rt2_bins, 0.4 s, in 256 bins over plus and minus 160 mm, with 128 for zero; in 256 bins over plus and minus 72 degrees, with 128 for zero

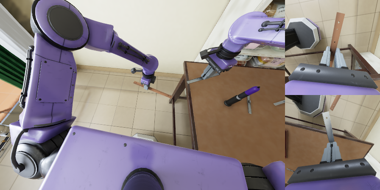R 479 -237 267, 0 0 -100, 88 48 0, 7. L 479 51 88, 0 1 -100, 97 -26 0, 18. Base. Camera 114 13 639, 47 9 -88, 19 -98 0

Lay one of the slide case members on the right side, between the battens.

0 129 130 128 128 128 128 255 128 130 128 128 128 128 255 49 129 127
